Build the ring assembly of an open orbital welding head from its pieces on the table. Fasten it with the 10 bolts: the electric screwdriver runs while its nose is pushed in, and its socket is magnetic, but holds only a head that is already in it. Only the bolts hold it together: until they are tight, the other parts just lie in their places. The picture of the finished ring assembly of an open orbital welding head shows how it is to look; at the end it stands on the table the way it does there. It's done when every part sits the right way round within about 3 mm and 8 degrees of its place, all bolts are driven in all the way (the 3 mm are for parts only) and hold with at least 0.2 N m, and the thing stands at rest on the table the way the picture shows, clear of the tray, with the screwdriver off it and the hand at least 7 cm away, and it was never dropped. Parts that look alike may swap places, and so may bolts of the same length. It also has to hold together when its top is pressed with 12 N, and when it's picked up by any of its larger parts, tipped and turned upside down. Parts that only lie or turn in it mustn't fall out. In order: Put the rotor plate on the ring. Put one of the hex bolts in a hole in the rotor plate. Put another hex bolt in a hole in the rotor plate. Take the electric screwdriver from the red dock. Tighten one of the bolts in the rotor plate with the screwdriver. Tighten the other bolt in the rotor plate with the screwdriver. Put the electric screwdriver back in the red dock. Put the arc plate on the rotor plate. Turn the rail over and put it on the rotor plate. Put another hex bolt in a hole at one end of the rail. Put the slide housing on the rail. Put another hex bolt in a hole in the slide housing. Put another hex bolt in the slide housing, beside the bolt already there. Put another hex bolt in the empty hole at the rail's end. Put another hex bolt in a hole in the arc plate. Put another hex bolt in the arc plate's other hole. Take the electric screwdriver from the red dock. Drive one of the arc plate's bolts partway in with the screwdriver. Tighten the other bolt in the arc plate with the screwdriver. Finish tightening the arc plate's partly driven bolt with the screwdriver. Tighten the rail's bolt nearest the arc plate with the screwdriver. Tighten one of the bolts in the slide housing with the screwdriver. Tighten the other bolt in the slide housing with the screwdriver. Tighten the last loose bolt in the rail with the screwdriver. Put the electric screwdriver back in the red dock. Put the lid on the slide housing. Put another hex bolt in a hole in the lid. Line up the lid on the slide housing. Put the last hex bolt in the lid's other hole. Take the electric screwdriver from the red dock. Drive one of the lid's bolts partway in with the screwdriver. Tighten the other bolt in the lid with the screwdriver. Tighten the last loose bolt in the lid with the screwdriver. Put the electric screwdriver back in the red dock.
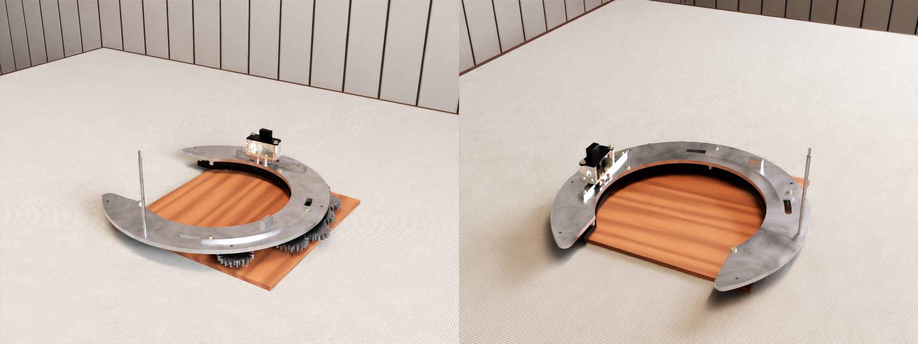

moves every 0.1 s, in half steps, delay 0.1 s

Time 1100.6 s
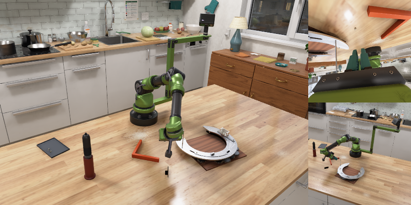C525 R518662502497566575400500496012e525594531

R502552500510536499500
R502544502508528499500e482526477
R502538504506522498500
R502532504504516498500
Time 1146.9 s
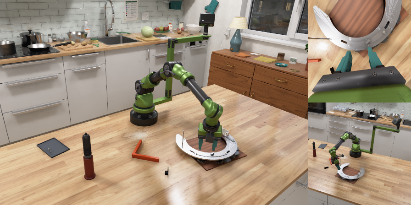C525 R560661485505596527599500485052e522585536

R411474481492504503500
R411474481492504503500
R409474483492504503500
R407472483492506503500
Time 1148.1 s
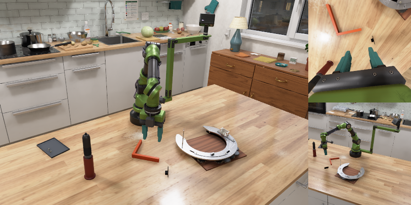C525 R499644474502600507597500474052e497567545

R407474479490506503500
R405474481492504503500
R407472483492504503500
R409472483492506503500
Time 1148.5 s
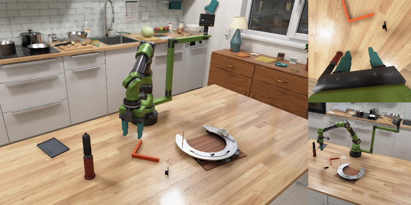C525 R478637470500600499595500470052e491566545

R409474481492506503500
R409476481492504503500
R407476481490504503500
R407480479490506503500
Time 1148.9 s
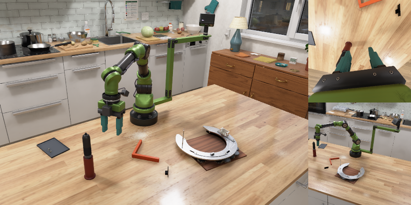C525 R458632466498600493594500467052e484568543

R411484479490506503500
R423498482492504503500
R449526486496502504500
R475546490498502502500
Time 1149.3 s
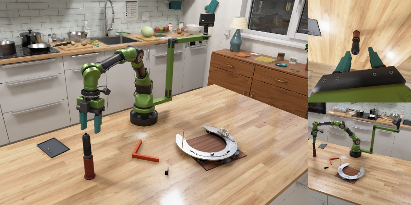C525 R439629462495599487593500463052e476572539

R490548495
R498538498
R500528498
R500516498
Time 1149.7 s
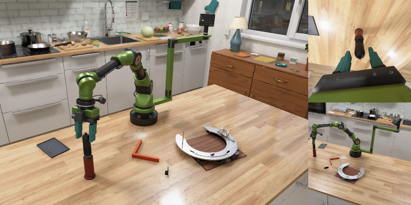C525 R435638460494599486593500462052e474574537

R500506500
hold
hold
R500500500
hold
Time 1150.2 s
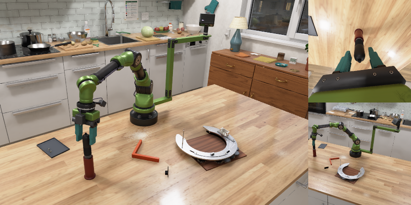C525 R435640460494599486593500462052e474575537

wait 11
R500504500
R500510500
R500518500
R500522498
R502520498
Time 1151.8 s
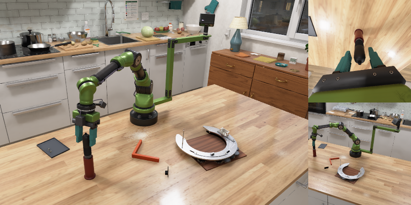C525 R435643460494599486593500462052e474575536

R500516500
R500510500
R500506500
hold
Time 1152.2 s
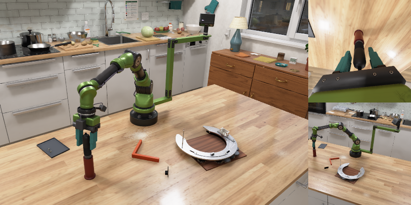C525 R435646460494599486593500462052e474576536

hold
R500500500500500500460
R500500500500500500460
R500500500500500500460
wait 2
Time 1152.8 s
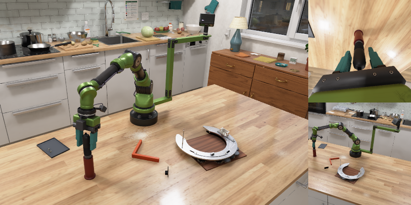C525 R435646460494599486593500462050e474576536

R500500500500500500460
R500500500500500500469
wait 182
R500498500
R500492500
R500482500
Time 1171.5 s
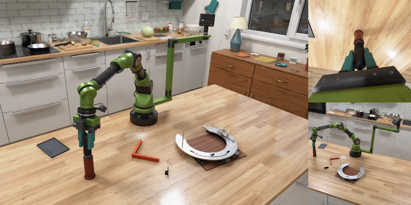C525 R435646460494599486593500462031e474576536

R500470500
R500460500
R498450500
R498440502
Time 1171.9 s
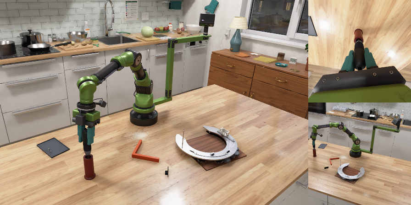C525 R435639460494599486593500462031e475575536

R500430500
R504424498
R514424503
R531432508500504500500
